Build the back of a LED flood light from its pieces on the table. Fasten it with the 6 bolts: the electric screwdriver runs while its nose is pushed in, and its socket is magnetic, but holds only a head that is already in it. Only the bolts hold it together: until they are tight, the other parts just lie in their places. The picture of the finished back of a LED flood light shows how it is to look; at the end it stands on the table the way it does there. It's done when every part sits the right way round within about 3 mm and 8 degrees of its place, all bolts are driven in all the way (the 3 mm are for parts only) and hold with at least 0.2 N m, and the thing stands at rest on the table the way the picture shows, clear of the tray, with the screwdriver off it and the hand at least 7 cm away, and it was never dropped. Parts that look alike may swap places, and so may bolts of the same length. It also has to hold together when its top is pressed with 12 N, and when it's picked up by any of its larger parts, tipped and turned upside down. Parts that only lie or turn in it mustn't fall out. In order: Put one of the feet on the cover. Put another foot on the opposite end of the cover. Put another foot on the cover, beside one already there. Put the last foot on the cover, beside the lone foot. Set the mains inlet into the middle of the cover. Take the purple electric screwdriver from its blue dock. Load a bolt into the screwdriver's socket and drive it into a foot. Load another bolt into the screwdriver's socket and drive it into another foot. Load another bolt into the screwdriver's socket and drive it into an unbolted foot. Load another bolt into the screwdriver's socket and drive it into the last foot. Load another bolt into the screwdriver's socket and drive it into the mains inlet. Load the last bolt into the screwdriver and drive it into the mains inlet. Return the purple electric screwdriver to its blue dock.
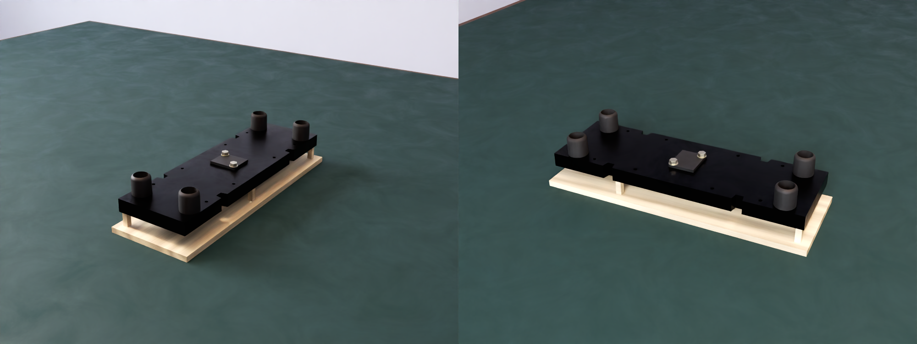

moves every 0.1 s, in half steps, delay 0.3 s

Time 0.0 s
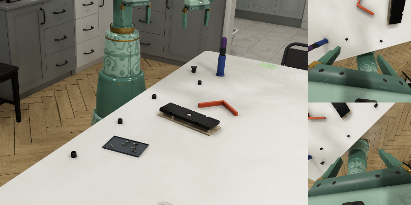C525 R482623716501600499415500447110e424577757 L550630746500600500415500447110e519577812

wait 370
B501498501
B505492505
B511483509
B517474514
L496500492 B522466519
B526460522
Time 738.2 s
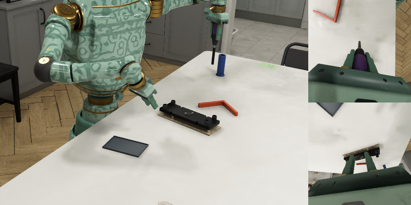C525 R504679634540584536432501573030e409639615 L578646763500600499445501584031e553609828

R490494486 L540490607
R497500497499500502500 L540496605
L539500598
L533508589
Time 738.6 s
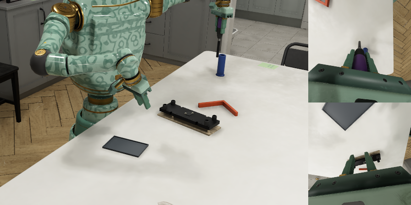C525 R497675625532590529432501573030e408633613 L586644784500600499445501584031e541609837

L525522568e487524506
L517538542
L508554520
L502566507
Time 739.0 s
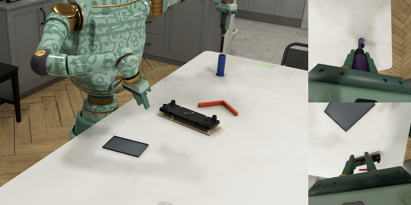C525 R497675624531591529432500573030e408633613 L594645804500600499445501584031e535611840

L501576503e491538501
L502580501
L502578501
L500570500e492530499
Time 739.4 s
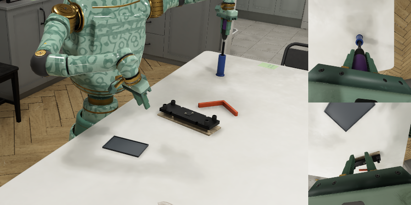C525 R497675624531591529432500573030e408633613 L596656810500600500445500584031e533617841

Re501494504 L497554503
L497536501e494520498
Re499488508 L500516500
L499512502e499514497
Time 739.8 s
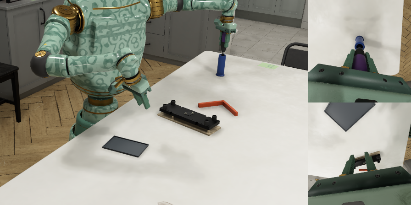C525 R497675624531591529432500573030e408634612 L596672810500600500446500584030e532624841

L501504503
L501506504
hold
R500498500
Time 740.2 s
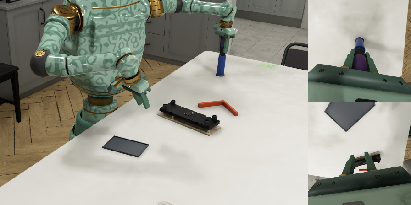C525 R497675624531590529432501573030e408633613 L596677809500600499445501584030e531626841

hold
hold
hold
hold
hold
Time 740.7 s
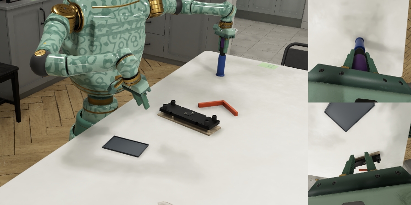C525 R496675624531591529432500573030e408633613 L596678809500600499446501584030e531627840

L502504505503500499520
hold
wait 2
L498492499
L500482500
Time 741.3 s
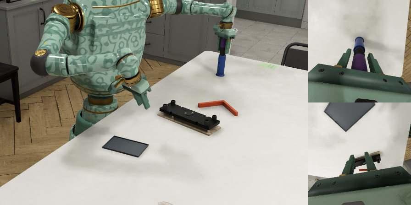C525 R497675624531591529432500573030e408633613 L596678810500600500445500584050e531627841

L500466500
L500448500
L498434499
L498426499e508474501
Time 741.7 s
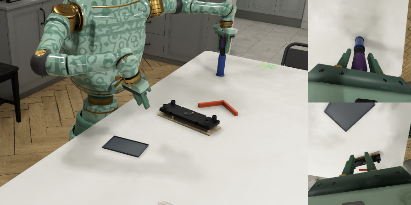C525 R497675624531591529432500573030e408633613 L596676810501600500446500584050e531626841

Re500500500 L498424499
L499426502
L500440500
L500456500
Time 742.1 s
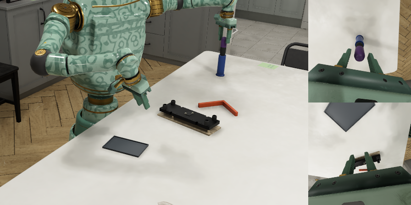C525 R497675624531591529432500573030e408633613 L596662810501600500446501584050e532621841

L499476502
L499490502
hold
hold
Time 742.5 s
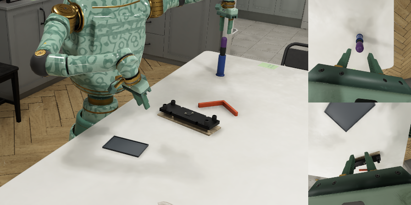C525 R497675624531591529432500573030e408633613 L596651810501600500446501584050e534616841

hold
hold
hold
hold
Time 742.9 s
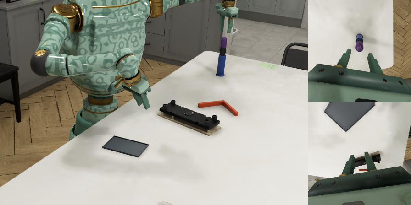C525 R497675624531591529432500573030e408633613 L596650810501600500446500584050e534615840

hold
hold
hold
hold
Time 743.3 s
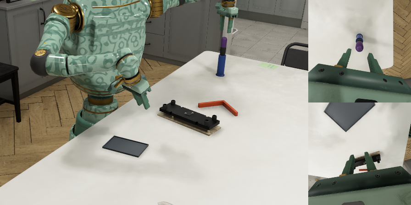C525 R497675624531591529432500573030e408633613 L596650810501600500446500584050e534615840

hold
hold
hold
hold
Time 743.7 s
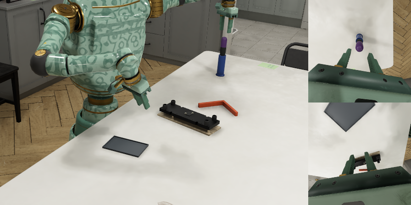C525 R497675624531591529432500573030e408633613 L596650810501600500446500584050e534615840

done
